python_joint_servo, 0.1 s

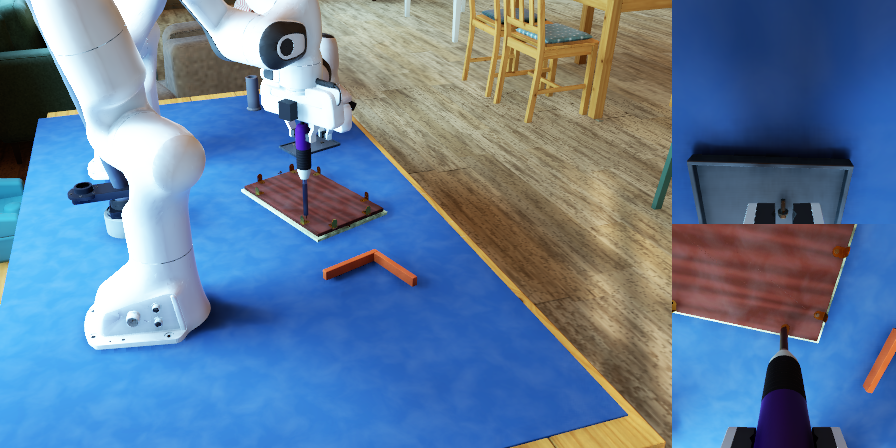R joints 26 -17 10 154 5 43 -1, 381 -131 226, -1 0 -100, 55 -84 -1, 31. L joints 26 29 -18 134 27 20 5, 560 329 28, 0 0 -100, 36 -93 0, 10. Camera 60 -1442 758, 25 84 -49, 96 -29 -2
right.servo_j([0.457, -0.297, 0.168, 2.690, 0.082, 0.755, -0.022])
right.gripper.move(0.031)
left.servo_j([0.448, 0.509, -0.318, 2.344, 0.474, 0.341, 0.094])
left.gripper.move(0.010)

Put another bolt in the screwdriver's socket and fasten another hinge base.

right.servo_j([0.455, -0.296, 0.166, 2.695, 0.081, 0.750, -0.024])
right.gripper.move(0.000)
left.servo_j([0.444, 0.518, -0.313, 2.341, 0.478, 0.336, 0.091])
